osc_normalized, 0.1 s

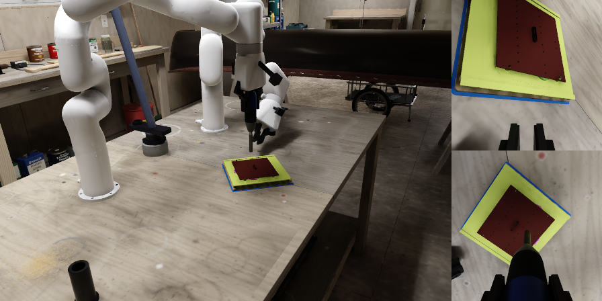R 440 -19 258, 0 1 -100, -17 -98 -1, 36. L 372 173 68, 4 -79 -61, -63 -49 60, 12. Camera 950 -951 555, -50 77 -39, 85 53 -4

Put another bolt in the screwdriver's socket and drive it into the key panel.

[0.000, 0.000, 0.000, 0.000, 0.000, 0.000, 0.55, 0.034, 0.076, 0.004, 0.026, 0.131, 0.118, 0.72]
